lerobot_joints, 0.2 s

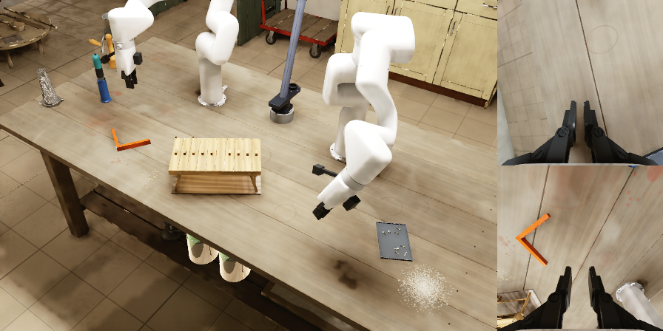R joints -23 -23 -3 144 -1 59 42, 371 -480 200, 0 0 -100, -92 -39 0, 24. L joints -33 9 8 123 32 53 -151, 525 450 147, 18 -41 -90, -93 22 -29, 10. Camera 1419 793 1126, -63 -42 -65, -56 83 0
{"right_j1.pos": -22.8, "right_j2.pos": -22.6, "right_j3.pos": -2.8, "right_j4.pos": 144.0, "right_j5.pos": -1.1, "right_j6.pos": 58.6, "right_j7.pos": 42.0, "right_grip.pos": 27, "left_j1.pos": -32.8, "left_j2.pos": 8.9, "left_j3.pos": 8.4, "left_j4.pos": 122.8, "left_j5.pos": 32.1, "left_j6.pos": 53.3, "left_j7.pos": -151.5, "left_grip.pos": 12}

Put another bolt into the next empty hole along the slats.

{"right_j1.pos": -22.8, "right_j2.pos": -22.6, "right_j3.pos": -2.8, "right_j4.pos": 144.0, "right_j5.pos": -1.1, "right_j6.pos": 58.6, "right_j7.pos": 42.0, "right_grip.pos": 27, "left_j1.pos": -37.1, "left_j2.pos": 13.9, "left_j3.pos": 4.9, "left_j4.pos": 118.0, "left_j5.pos": 31.9, "left_j6.pos": 59.6, "left_j7.pos": -153.3, "left_grip.pos": 12}
